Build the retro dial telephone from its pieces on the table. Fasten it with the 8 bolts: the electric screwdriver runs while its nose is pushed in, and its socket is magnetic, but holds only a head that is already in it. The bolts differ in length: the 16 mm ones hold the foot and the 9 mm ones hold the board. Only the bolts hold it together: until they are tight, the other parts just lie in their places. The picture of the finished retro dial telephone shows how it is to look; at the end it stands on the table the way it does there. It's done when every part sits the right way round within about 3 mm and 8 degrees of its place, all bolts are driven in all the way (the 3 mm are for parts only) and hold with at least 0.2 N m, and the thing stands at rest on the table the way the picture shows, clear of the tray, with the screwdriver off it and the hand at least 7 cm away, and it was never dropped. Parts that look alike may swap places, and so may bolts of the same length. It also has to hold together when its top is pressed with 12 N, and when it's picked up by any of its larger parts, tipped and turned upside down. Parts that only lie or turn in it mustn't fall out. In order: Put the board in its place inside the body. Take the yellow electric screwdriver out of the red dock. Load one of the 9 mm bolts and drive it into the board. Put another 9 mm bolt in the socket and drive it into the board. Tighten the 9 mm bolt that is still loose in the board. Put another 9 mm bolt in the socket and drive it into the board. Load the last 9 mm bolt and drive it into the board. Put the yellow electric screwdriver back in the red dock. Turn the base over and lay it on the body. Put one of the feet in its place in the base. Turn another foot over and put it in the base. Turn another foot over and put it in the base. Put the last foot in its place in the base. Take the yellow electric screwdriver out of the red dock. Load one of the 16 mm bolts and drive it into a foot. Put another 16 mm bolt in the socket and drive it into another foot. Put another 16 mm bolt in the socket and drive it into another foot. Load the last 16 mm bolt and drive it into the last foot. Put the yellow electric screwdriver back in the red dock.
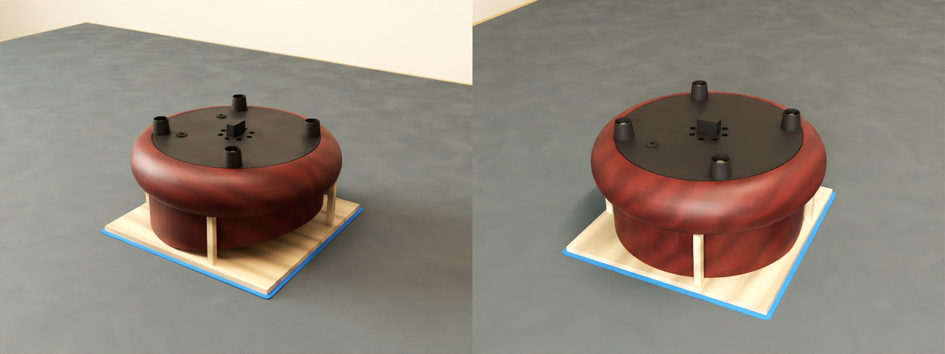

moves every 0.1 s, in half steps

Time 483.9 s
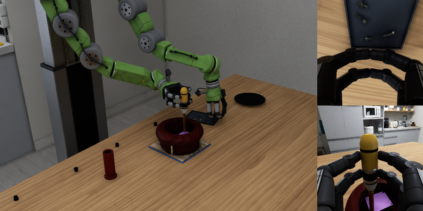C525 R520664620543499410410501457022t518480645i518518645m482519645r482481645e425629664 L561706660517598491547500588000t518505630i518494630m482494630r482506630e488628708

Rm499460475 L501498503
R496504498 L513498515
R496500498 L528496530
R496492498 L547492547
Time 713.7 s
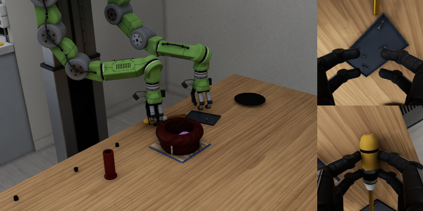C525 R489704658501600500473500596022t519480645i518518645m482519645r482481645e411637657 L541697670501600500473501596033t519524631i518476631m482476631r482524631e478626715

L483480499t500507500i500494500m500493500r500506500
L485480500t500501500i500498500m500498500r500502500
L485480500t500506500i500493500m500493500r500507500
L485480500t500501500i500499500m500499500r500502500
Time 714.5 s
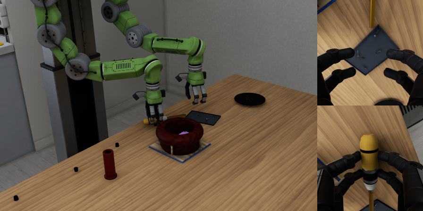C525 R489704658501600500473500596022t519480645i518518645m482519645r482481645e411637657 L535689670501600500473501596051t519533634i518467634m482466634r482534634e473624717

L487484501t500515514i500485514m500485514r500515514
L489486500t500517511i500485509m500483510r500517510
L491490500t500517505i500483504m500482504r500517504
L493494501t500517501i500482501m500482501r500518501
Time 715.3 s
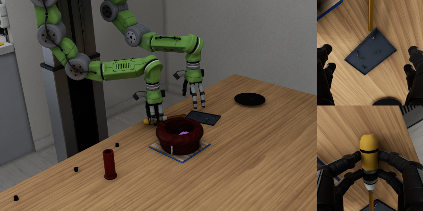C525 R489704658501600500473500596022t519480645i518518645m482519645r482481645e411637657 L533686670500600500473500596126t519574647i518426646m482427646r482574646e472623718

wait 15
Ri501461477
Ri501461477
Ri501461477
Ri501461477m501460475
Ri501461477m501460475
Ri501461477m501460475
Ri501461477m501460475
Ri501461477m501460475
Ri501461477m501460475
Ri501461477m501460475
Ri501461477m501460475r501542474
Ri501461477m501460475r501542474
Ri501461477m501460475r501542474
Ri501461477m501460475r501542474
Ri501461477m501460475r501542474
Ri501461477m501460475r501542474
Ri501461477m501460475r501542474
Ri501461477m501460475r501542474
Ri501461477m501460475r501542474
Ri501461477m501460475r501542474
Ri501461477m501460475r501542474
Ri501461477m501460475r501542474
Ri501461477m501460475r501542474
Ri501461477m501460475r501542474
Ri501461477m501460475r501542474
Ri501461477m501460475r501542474
R496498500i501461477m501460475r501542474 Lt500496500i500504500m500504500r500496500
R490498498i501461477m501460475r501542474 L500498500500496500500t500495500i500505500m500505500r500495500
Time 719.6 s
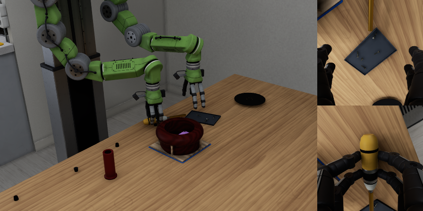C525 R489704658501600500473500596022t519480645i518518645m482519645r482481645e411637657 L533686670500600500473500596126t519573647i518427647m482427647r482573647e472623718

R486498496i501461477m501460475r501542474 L502502501502490501500t500492500i500508500m500508500r500492500
R490498498i501461477m501460475r501542474 L501506503502484501500t500489500i500511500m500511500r500489500
Ri501461477m501460475r501542474 L503510503503476499500t500490500i500511500m500512500r500489500
R497496501498500499500t499527488i501461478m501460475r501542474 L509512504504468500500t500493500i500511500m500511500r500489500
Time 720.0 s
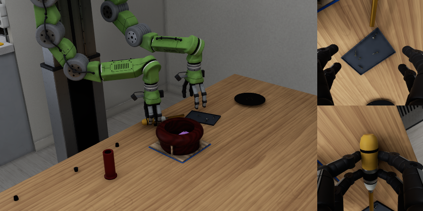C525 R487704657501600500473500596022t519480645i518518645m482519645r482481645e410638657 L534688670500600501464499593109t519563647i518438647m482437647r482563647e473623717

Ri501461478m501460475r501542474 L511514505504464500500t500495500i500511500m500511500r500489500
Ri501461477m501460475r501542474 L511514505504462500500t500495500i500511500m500511500r500489500
Rt500527487i501461477m501460475r501542474 L511514505504460500500t500494499i500511499m500511499r500489499
Ri501461478m501460475r501542474 L510516507505460498500t500493499i500511494m500511494r500489494
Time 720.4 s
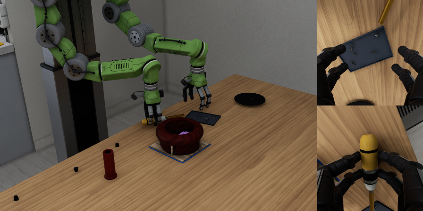C525 R487704657501600499473501596022t518480646i518518645m482519645r482481645e409638658 L537692672498600505436495577086t519554647i518452647m482452647r482548647e476622715

Ri501461478m501460475r501542474 L508516506505462498500t500492499i500512489m500512489r500488489
Ri501461478m501460475r501542474 L507514503505462498500t500491498i500513485m500513485r500487485
Ri501461478m501460475r501542474 L509512504505462498500t500491495i500511489m500511489r500489489
Ri501461478m501460475r501542474 L509514504505464498500t500491492i500510494m500510494r500489494
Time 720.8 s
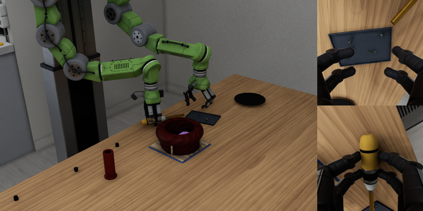C525 R487704657501600499473501596022t518480646i518518645m482519645r482481645e409638658 L540695673497600509416493554058t519543644i518469632m482469632r482531632e480622713

Ri501461478m501460475r501542474 L509514504505464498500t500490488i500510498m500510498r500490498
R498498499i501461478m501460475r501542474 L508514506504464495500t500488489i500512500m500512500r500488500
Ri501461478m501460475 L510514507504464495500t500497495i500505500m500505500r500495500
Ri501461478m501460475 L511514505506462496500t500499497i500505500m500505500r500495500
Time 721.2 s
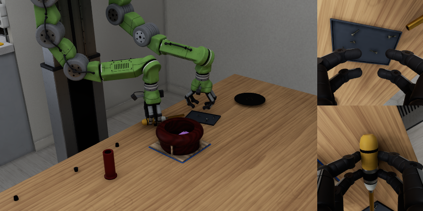C525 R487704657501600499473501596022t518480646i518518645m482519645r482481645e409638657 L542699674496599511404493529035t519531632i518480631m482480631r482520631e483621711

Ri501461478m501460475 L510516507506462496500t500498499i500505500m500505500r500495500
Rm501460475 L511516505507460494500
L511516505507460494500t500497499i500505500m500505500r500495500
L509514504505462494500i500505500m500505500r500495500
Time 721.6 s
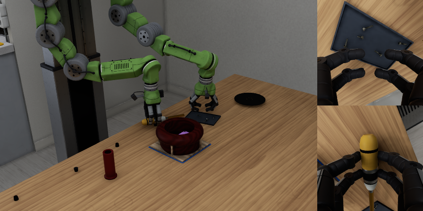C525 R487704657501600499473501596022t518480646i518518645m482519645r482481645e409638657 L545703675495599516400495498028t519529631i518485631m482485631r482515631e487620708

R497498501 L506514505504466495500i500505500m500505500r500495500
L506512505504470495500t500496500i500505500m500505500r500495500
L505508502504476495500t500501500i500505500m500505500r500495500
L502504501503486497500i500505500m500505500r500495500
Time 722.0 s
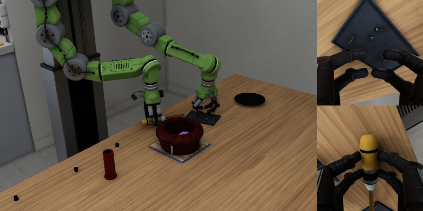C525 R487704657501600499473501596022t518480646i518518645m482519645r482481645e409638658 L547706676494598518403499474020t519526631i518490631m482490631r482509631e490620706

L499502502501492498500t500498500i500505500m500505500r500495500
Lt500501500m500504500
hold
Lt500503500r500497499
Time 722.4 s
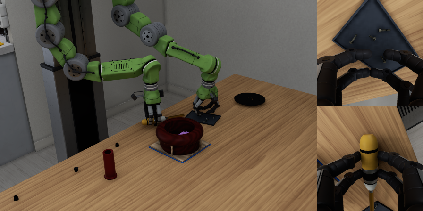C525 R487704657501600499473501596022t518480646i518518645m482519645r482481645e409638658 L548706676494598518404500471017t519528631i518495631m482494632r482507632e490620706

hold
Li500501500
Lt500502502i500501499m500502498
Lt500502503i500505497m500506496r500494496
Lt500497501i500509494m500511493r500489493
Lt500492499i500512492m500515490r500485490
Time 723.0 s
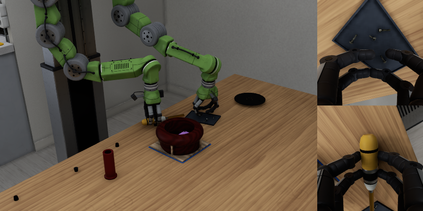C525 R487704657501600499473501596022t518480646i518518645m482519645r482481645e409638658 L548706676494598518404500471012t519529633i518501627m482494631r482506631e490620706

hold
Lt500496498i500505497
Li500501500
Lt500492495m500515491
hold
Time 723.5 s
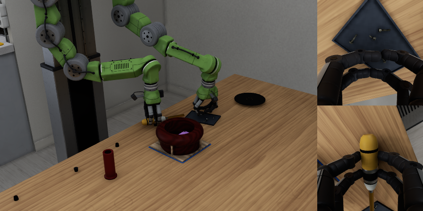C525 R487704657501600499473501596022t518480646i518518645m482519645r482481645e409638658 L548706676494598518404500471000t519522630i518508623m482494631r482506631e490620706

hold
hold
Lr500485490
Lm500515490
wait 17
Rt501528486
hold
hold
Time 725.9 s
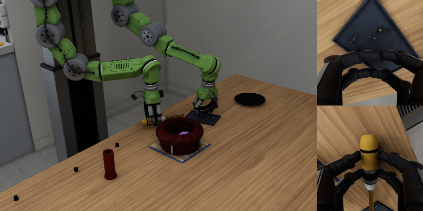C525 R487704657501600499473501596022t519480645i518518645m482519645r482481645e409638658 L548706676494598518404500471000t519519629i518506624m482495631r482506631e490620706

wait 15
Rm500460476
hold
hold
hold
hold
hold
hold
hold
hold
hold
hold
hold
L498498499500504500500t500497498i500500501m500512492r500487492
L501498498500512500500t500496498i500501500m500514491r500485491
L502498496497524501500t500496499i500500501m500513491r500487491
